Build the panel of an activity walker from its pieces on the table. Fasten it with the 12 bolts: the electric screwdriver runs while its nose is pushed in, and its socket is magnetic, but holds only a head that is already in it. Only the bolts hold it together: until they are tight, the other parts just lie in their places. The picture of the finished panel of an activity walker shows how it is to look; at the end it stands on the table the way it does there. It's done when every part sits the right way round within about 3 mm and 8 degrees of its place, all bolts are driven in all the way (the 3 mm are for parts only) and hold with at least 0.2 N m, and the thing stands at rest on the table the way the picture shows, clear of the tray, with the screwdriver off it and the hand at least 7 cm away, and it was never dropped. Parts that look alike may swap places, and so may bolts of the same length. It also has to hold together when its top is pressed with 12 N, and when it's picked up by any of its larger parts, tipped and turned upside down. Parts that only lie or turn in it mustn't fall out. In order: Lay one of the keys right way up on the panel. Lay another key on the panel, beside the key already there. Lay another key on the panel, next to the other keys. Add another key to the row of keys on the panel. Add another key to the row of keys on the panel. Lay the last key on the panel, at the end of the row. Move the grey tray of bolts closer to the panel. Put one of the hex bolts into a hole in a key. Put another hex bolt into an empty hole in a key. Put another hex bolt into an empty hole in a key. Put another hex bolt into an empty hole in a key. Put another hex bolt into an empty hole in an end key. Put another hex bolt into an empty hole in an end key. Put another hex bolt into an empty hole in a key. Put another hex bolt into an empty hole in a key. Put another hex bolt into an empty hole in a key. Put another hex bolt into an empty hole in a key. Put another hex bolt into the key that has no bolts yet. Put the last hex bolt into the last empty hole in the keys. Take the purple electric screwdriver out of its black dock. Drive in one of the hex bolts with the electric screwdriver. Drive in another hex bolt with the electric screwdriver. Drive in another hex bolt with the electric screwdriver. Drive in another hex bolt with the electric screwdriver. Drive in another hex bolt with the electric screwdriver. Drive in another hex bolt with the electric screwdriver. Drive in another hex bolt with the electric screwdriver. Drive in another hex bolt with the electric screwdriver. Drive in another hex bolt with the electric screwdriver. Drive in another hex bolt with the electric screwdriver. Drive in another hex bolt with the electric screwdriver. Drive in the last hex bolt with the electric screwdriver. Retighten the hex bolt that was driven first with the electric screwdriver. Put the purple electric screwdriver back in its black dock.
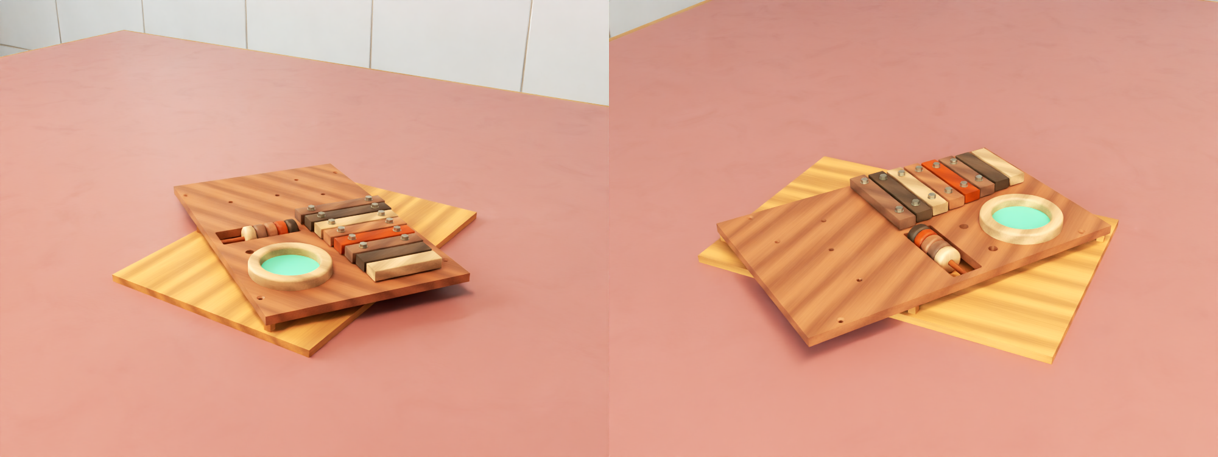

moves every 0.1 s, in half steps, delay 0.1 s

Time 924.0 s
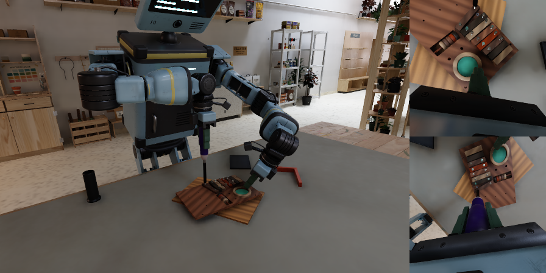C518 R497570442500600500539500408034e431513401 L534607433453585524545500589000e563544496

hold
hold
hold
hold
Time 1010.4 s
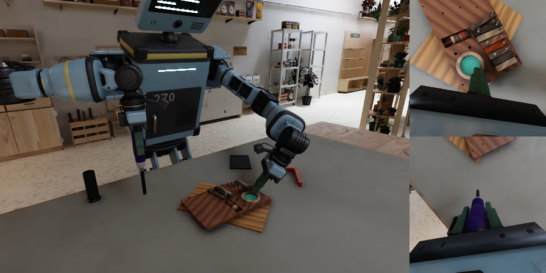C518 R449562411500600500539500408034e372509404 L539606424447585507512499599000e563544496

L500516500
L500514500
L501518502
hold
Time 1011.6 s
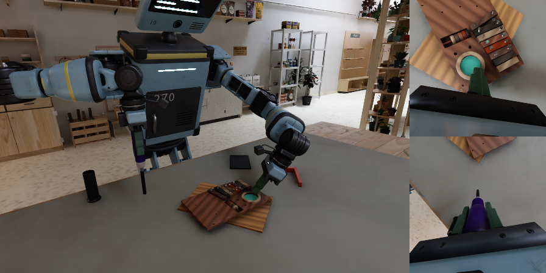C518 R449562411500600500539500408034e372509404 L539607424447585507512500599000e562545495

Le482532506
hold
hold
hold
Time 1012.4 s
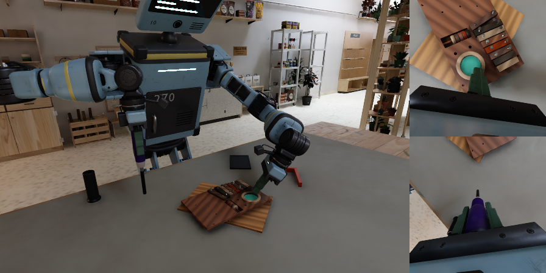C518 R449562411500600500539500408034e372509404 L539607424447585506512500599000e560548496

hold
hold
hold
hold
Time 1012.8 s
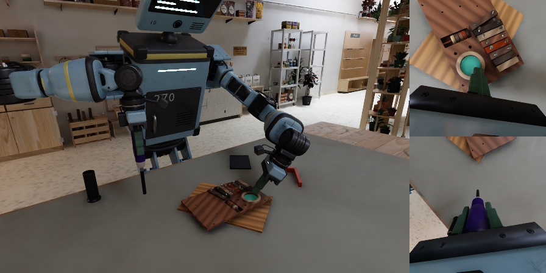C518 R449562411500600500539500408034e372509404 L539607424447585506512500599000e560548496

hold
hold
hold
hold
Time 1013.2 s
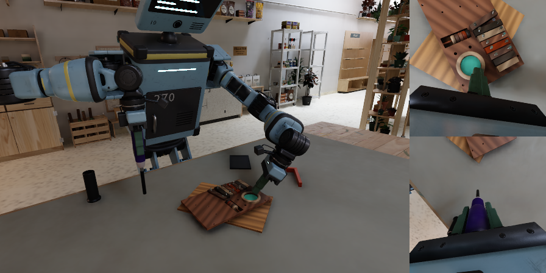C518 R449562411500600500539500408034e372509404 L539607424447585506512500599000e560548496

hold
hold
hold
hold
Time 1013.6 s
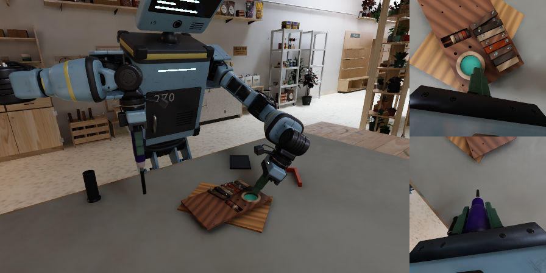C518 R449561411500600500539500408034e372509404 L539607424447585506512500599000e560548496

hold
hold
hold
hold
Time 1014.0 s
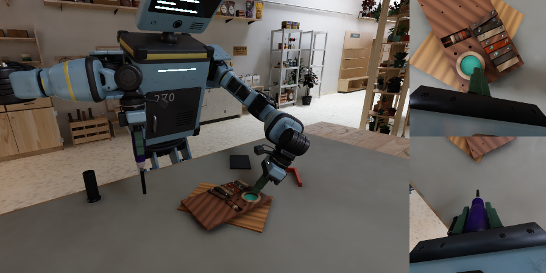C518 R449561411500600500539500408034e372509404 L539607424447584506512500599000e560548496

hold
hold
hold
L501518502
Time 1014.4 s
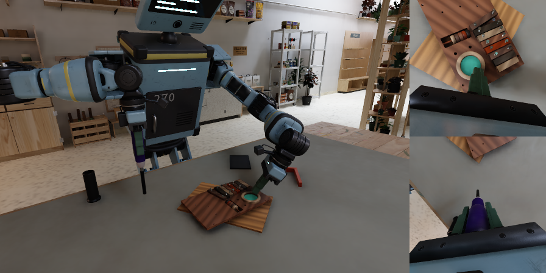C518 R449561411500600500539500408034e372509404 L539607424447584506512500599000e560548496

hold
hold
hold
hold
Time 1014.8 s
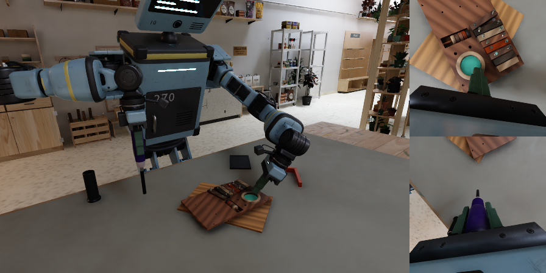C518 R449561411500600500539500408034e372509404 L539607424447584507512500599000e560548495

hold
hold
hold
hold
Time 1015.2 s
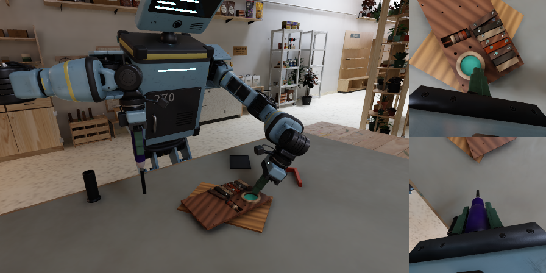C518 R449561411500600500539500408034e372509404 L539607424447584507512500599000e560548495

hold
hold
hold
hold
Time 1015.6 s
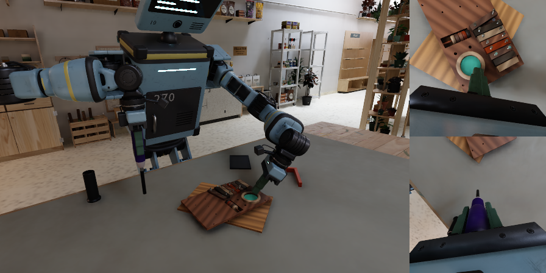C518 R449561411500600500539500408034e372509404 L539607424447584507512500599000e560548495

hold
hold
hold
hold
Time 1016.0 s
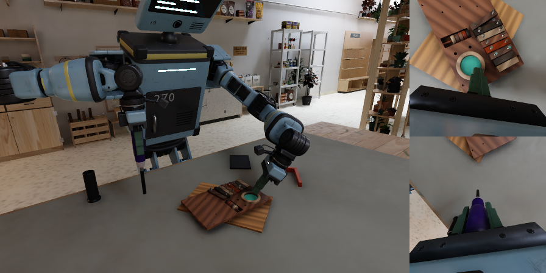C518 R449561411500600500539500408034e372509404 L539607424447584507512500599000e560548495

hold
hold
hold
hold
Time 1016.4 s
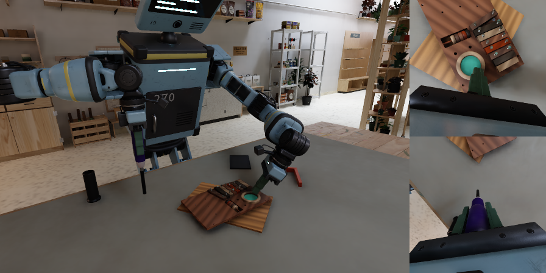C518 R449561411500600500539500408034e372509404 L539607424447584507512500599000e560548495

hold
hold
hold
R507500499
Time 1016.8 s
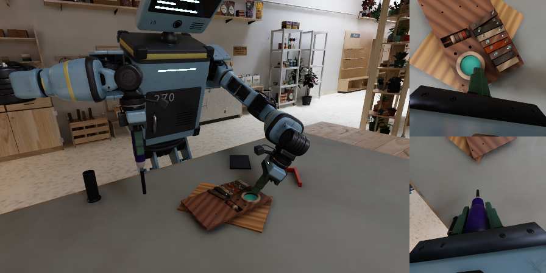C518 R449561411500600500539500408034e372509404 L539607424447584507512500599000e560548495

R517500502e515492493
R532498505500498500500
R554496511500496500500
R574498516500496500500
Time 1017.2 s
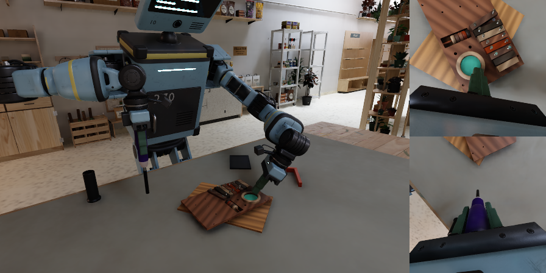C518 R453561412500600500540500408034e379508401 L539607424447584507512500599000e560548495

R590498520500496500500
R597498523500494500500
R598498524499494498500e604496487
R598498524499496498500
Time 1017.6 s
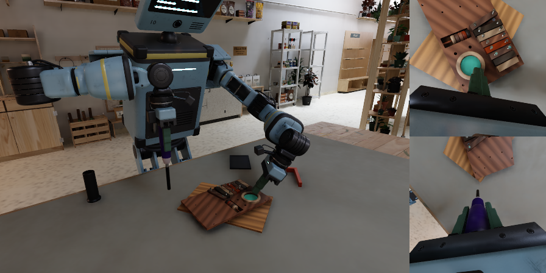C518 R473561417500600500543500410034e402508397 L539607424447584507512500599000e560548495

R597500523500494500500
R594500522502494499500 L501516502
R590502520502496499500
R578504518499496498500
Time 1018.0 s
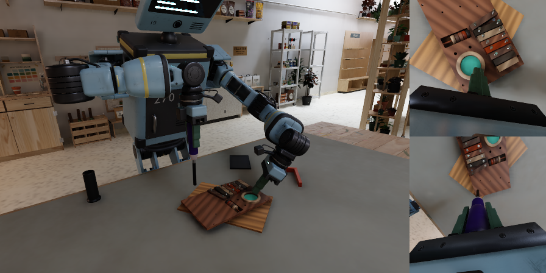C518 R494561423500600501547500412034e423509399 L539607424447584507512500599000e560548495

R560508514499496498500
R539508507
R520508502
R507506499
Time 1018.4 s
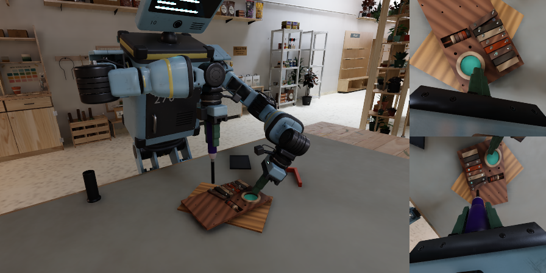C518 R505563426500600500549500413034e432510401 L539607424447584507512500599000e560548495

R502504499
hold
hold
hold
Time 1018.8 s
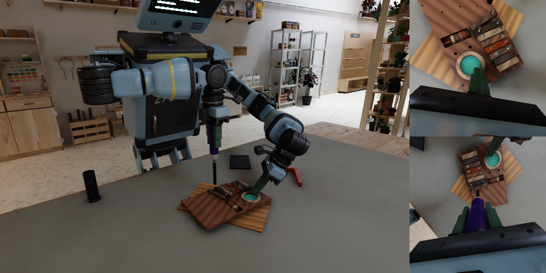C518 R505564426501600500548500413034e432510401 L539607424447584507512500599000e560548495

hold
hold
hold
hold
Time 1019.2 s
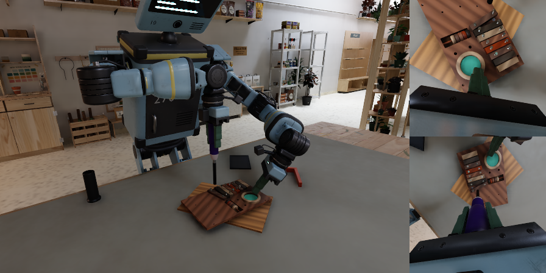C518 R505564426501600500548500413034e432510401 L539607424447584507512500599000e560548495

hold
hold
hold
hold
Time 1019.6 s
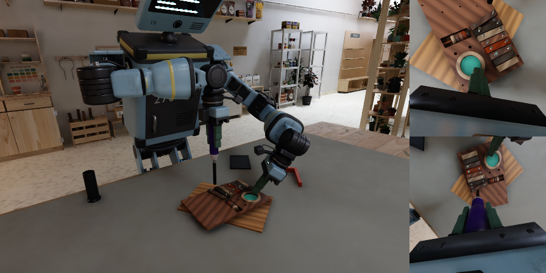C518 R505564426501600500548500413034e432510401 L539607424447584507512500599000e560548495

hold
hold
hold
hold
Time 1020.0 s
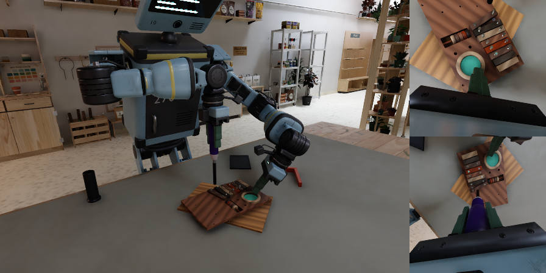C518 R505564426501600500548500413034e432510401 L539607424447584507512500599000e560548495

hold
hold
hold
hold
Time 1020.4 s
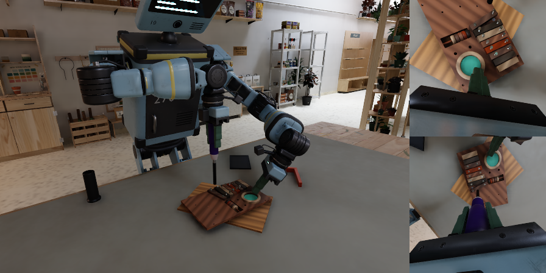C518 R505564426501600500548500413034e432510401 L539607424447584507512500599000e560548495

hold
hold
hold
hold
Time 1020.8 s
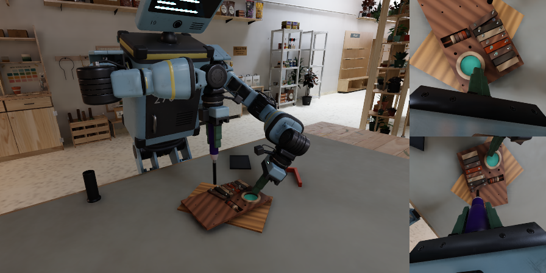C518 R505564426501600500548500413034e432510401 L539607424447584507512500599000e560548495

hold
hold
hold
hold
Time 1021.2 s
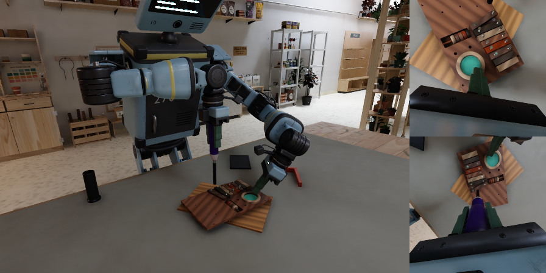C518 R505564426501600500548500413034e432510401 L539607424447584507512500599000e560548495

hold
hold
hold
hold
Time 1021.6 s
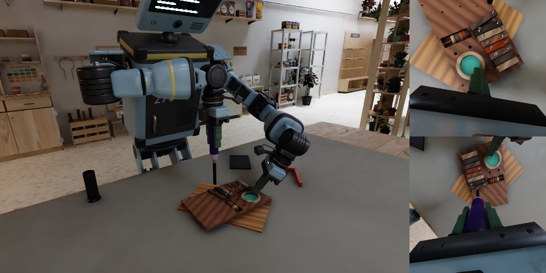C518 R505564426501600500548500413034e432510401 L539607424447584507512500599000e560548495

hold
hold
hold
hold
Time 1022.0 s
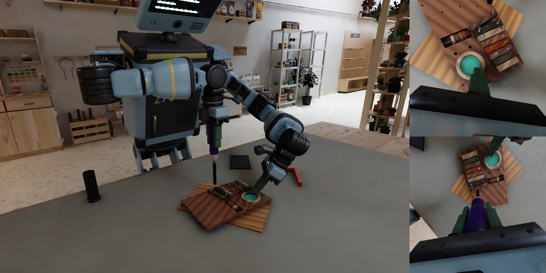C518 R505564426501600500548500413034e432510401 L539607424447584507512500599000e560548495

hold
hold
hold
hold
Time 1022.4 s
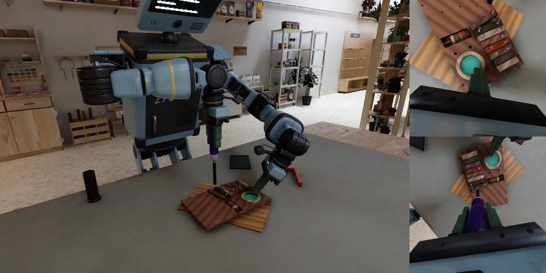C518 R505564426501600500548500413034e432510401 L539607424447584507512500599000e560548495

hold
hold
hold
hold
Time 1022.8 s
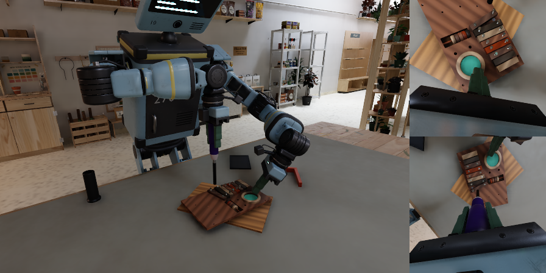C518 R505564426501600500548500413034e432510401 L539607424447584507512500599000e560548495

hold
hold
hold
hold
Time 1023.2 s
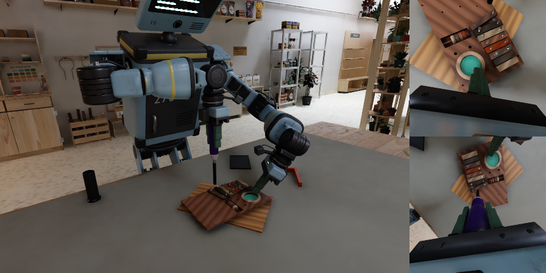C518 R505564426501600500548500413034e432510401 L539607424447584507512500599000e560548495

hold
hold
hold
hold
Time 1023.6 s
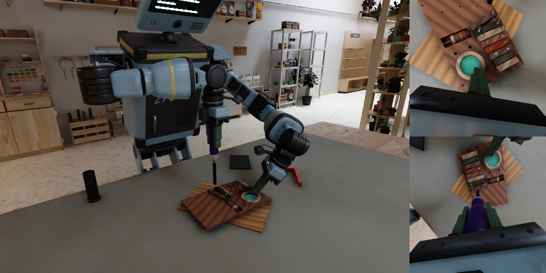C518 R505564426501600500548500413034e432510401 L539607424447584507512500599000e560548495

hold
hold
hold
hold
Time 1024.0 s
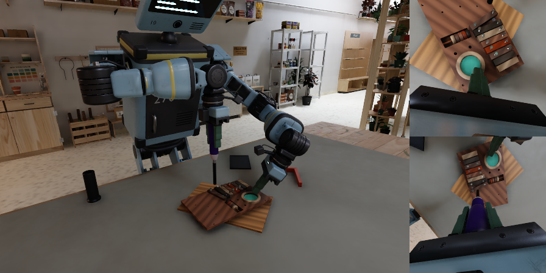C518 R505564426501600500548500413034e432510401 L539607424447584507512500599000e560548495

hold
hold
hold
hold
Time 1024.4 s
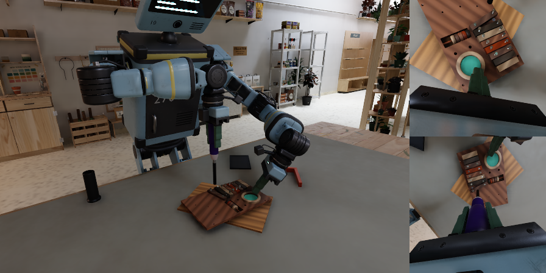C518 R505564426501600500548500413034e432510401 L539607424447584507512500599000e560548495

hold
hold
hold
hold
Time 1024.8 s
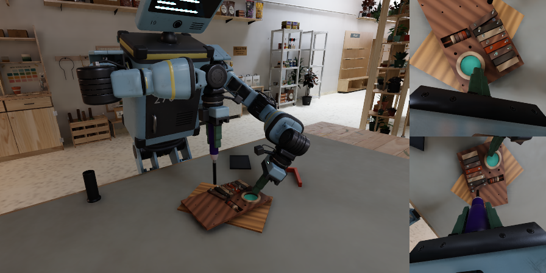C518 R505564426501600500548500413034e432510401 L539607424447584507512500599000e560548495

hold
hold
hold
hold
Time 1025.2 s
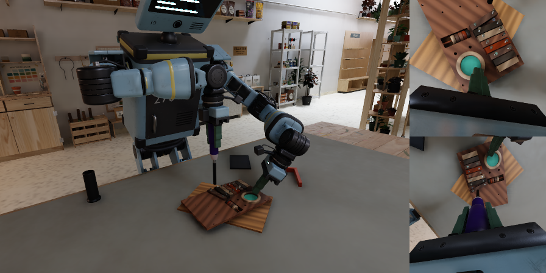C518 R505564426501600500548500413034e432510401 L539607424447584507512500599000e560548495

hold
hold
hold
hold
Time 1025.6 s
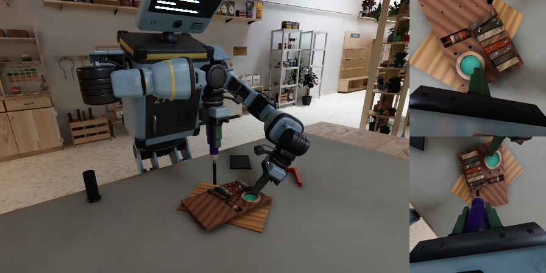C518 R505564426501600500548500413034e432510401 L539607424447584507512500599000e560548495

hold
hold
hold
hold
